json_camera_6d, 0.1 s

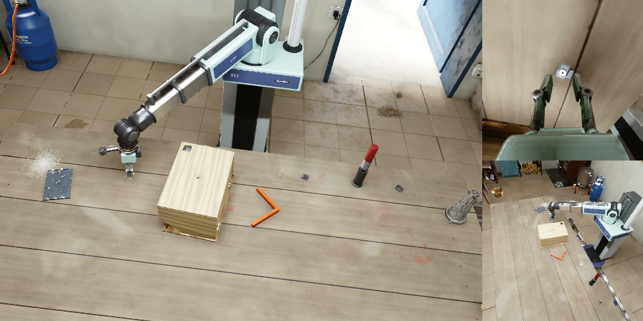R -445 36 1645, -17 62 76, -21 -78 59, 36. Base. Camera 1339, 8 -65 -75
{"arm": {"position": [-0.445, 0.036, 1.645], "rotation": [-0.963, 0.062, -0.262, -0.211, -0.780, 0.589], "gripper": 0.036}, "base": [0.000, 0.000, 0.000]}

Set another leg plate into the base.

{"arm": {"position": [-0.446, 0.035, 1.644], "rotation": [-0.842, 0.315, -0.439, -0.515, -0.711, 0.478], "gripper": 0.036}, "base": [0.000, 0.000, 0.000]}
